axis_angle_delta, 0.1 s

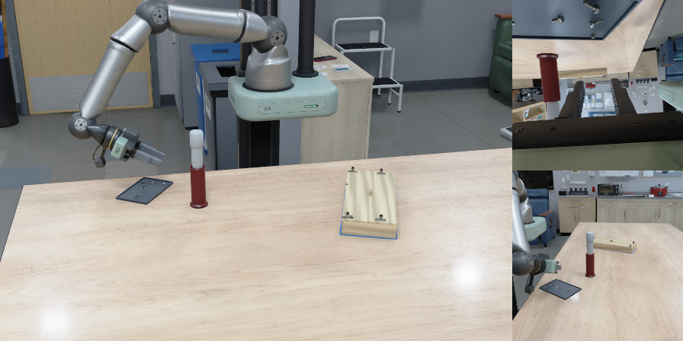R 322 -369 81, 21 88 -43, -97 23 0, 36. Base. Camera 2040 -420 771, -90 17 -39, 19 98 0

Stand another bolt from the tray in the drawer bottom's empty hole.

position: -0.1 0.0 -2.1; rotation: 0.30 -0.13 -0.95 6.9
